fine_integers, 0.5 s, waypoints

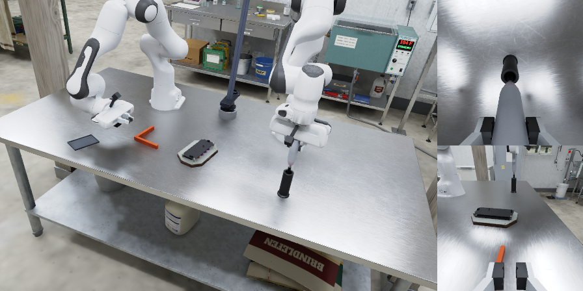R 485 -300 123, 0 99 -14, 100 0 1, 12. L 514 419 228, 1 1 -100, -17 -98 -1, 32. Camera 1554 472 842, -80 -26 -54, -36 93 8
48487,-29989,12294,-13061,-13139,-11447,1204,51431,41878,22831,-31206,2734,-95,3186

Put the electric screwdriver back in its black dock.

48484,-30011,12298,-13043,-13135,-11461,1203,51361,41872,19074,-31215,2711,-132,0
